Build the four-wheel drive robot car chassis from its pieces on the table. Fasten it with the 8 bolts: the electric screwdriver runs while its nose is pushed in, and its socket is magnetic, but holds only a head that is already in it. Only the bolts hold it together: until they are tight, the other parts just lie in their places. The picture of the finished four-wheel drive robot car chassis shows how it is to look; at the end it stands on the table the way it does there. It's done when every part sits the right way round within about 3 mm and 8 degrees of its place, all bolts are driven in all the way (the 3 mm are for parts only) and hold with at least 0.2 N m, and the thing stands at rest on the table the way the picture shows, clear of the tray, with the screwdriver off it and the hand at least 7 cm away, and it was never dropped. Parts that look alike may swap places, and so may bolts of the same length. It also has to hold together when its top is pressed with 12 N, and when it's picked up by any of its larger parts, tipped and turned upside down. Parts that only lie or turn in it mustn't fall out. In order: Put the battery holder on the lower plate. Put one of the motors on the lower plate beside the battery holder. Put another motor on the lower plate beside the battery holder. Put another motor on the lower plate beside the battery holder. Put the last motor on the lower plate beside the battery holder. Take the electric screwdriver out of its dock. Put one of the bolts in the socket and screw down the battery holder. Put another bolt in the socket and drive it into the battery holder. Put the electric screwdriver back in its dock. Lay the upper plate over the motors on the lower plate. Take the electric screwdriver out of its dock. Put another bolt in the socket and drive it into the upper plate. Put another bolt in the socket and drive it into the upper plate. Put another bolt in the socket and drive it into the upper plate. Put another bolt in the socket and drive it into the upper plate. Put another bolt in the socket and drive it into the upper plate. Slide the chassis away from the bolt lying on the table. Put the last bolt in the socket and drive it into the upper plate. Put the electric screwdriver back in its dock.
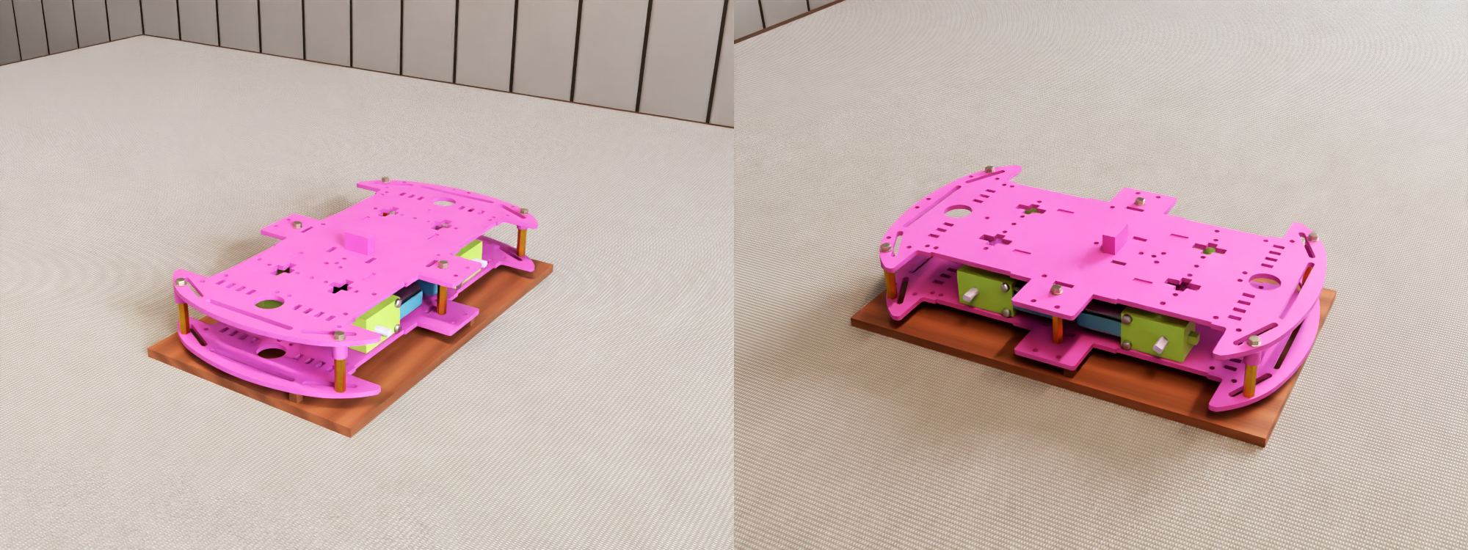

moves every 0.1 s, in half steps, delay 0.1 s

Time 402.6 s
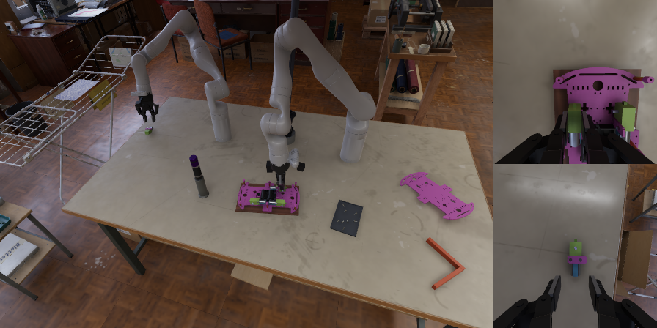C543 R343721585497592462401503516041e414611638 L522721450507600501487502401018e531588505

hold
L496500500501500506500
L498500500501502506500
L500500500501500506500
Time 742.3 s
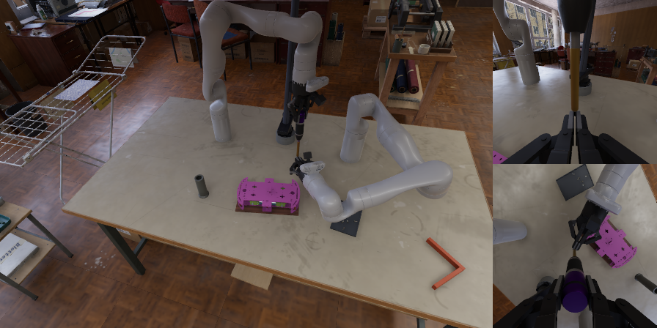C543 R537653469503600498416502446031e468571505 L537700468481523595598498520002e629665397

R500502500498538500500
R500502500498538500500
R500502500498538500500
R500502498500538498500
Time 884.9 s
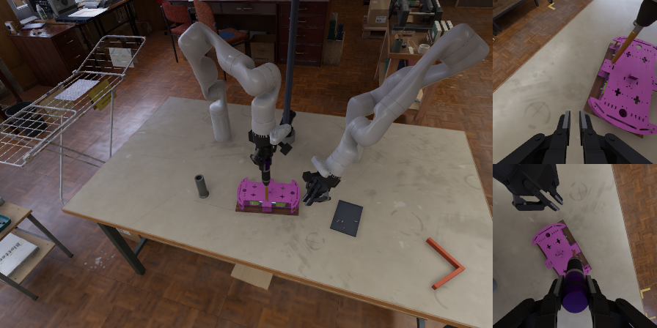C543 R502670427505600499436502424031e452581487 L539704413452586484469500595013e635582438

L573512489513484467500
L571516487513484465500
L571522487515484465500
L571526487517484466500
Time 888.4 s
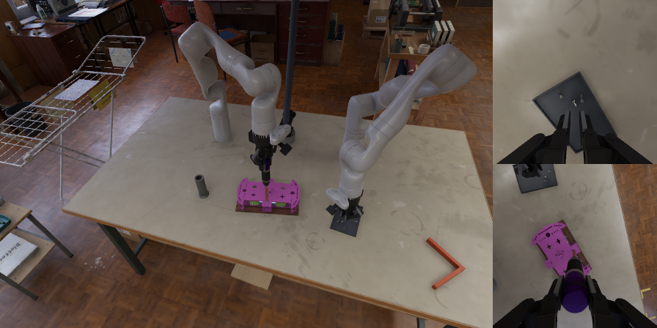C543 R502670427505600499436502424031e452581488 L573723407507600503445502583013e623589426

hold
hold
hold
hold
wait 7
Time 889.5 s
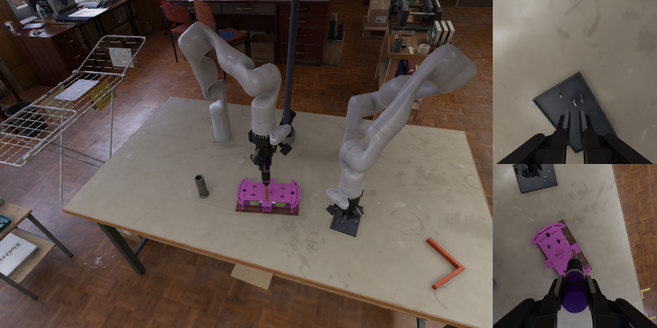C543 R502670427505600499436502424031e452581488 L573723407507600503445502583013e623589426

hold
hold
hold
hold
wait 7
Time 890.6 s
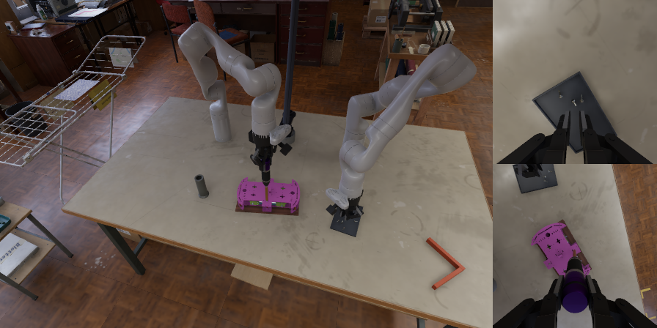C543 R502670427505600499436502424031e452581488 L573723407507600503445502583013e623589426

hold
hold
hold
hold
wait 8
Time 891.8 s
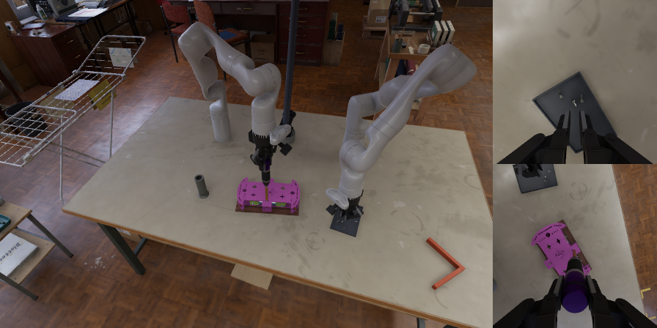C543 R502670427505600499436502424031e452581488 L573723407507600503445502583013e623589426

hold
hold
hold
hold
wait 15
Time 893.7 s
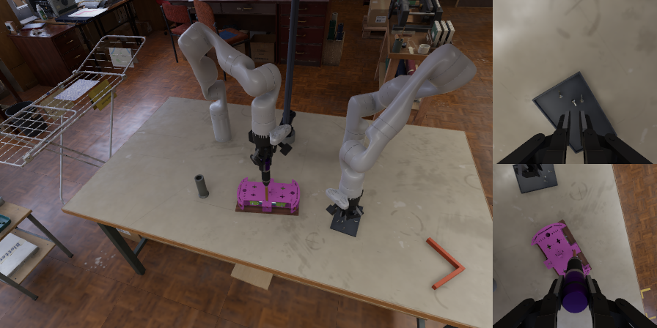C543 R502670427505600499436502424031e452581488 L573723407507600503445502583013e623589426

hold
hold
hold
hold
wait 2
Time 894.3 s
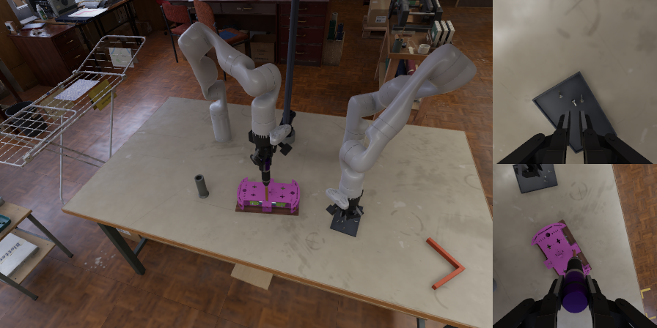C543 R502670427505600499436502424031e452581488 L573723407507600503445502583013e623589426

hold
hold
hold
hold
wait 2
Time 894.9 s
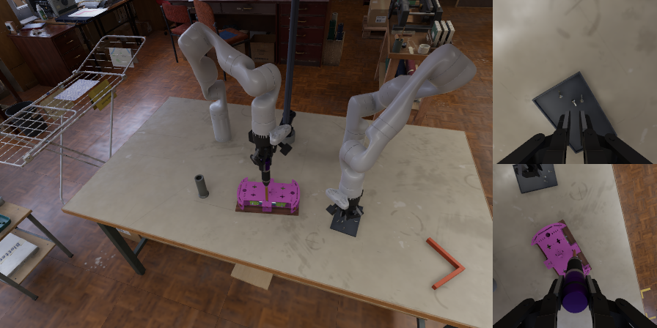C543 R502670427505600499436502424031e452581488 L573723407507600503445502583013e623589426

hold
hold
hold
hold
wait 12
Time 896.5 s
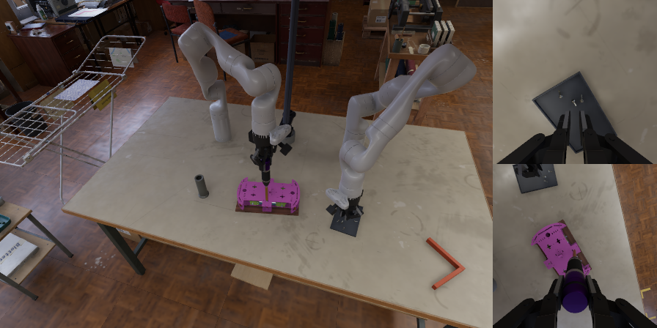C543 R502670427505600499436502424031e452581488 L573723407507600503445502583013e623589426

hold
hold
hold
hold
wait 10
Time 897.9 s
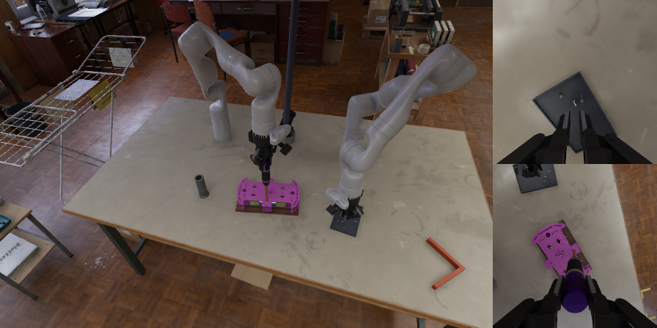C543 R502670427505600499436502424031e452581488 L573723407507600503445502583013e623589426

hold
hold
hold
hold
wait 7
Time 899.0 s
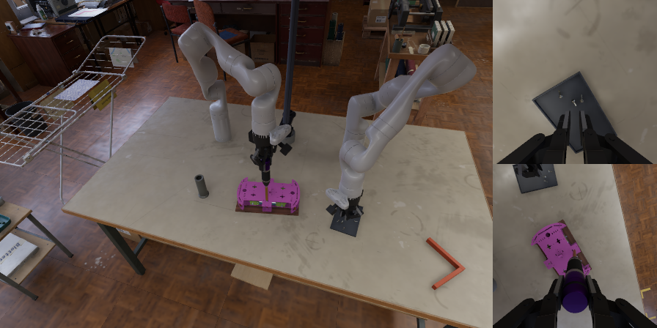C543 R502670427505600499436502424031e452581488 L573723407507600503445502583013e623589426

hold
hold
hold
hold
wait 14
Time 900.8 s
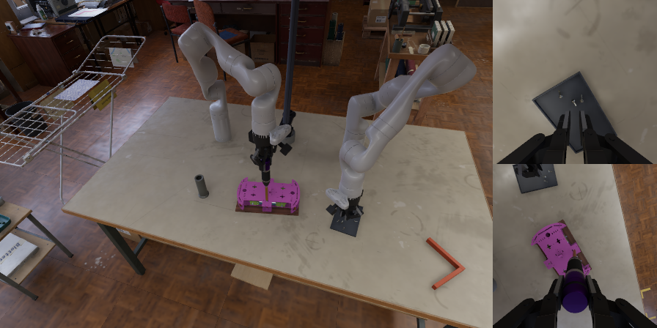C543 R502670427505600499436502424031e452581488 L573723407507600503445502583013e623589426

hold
hold
hold
hold
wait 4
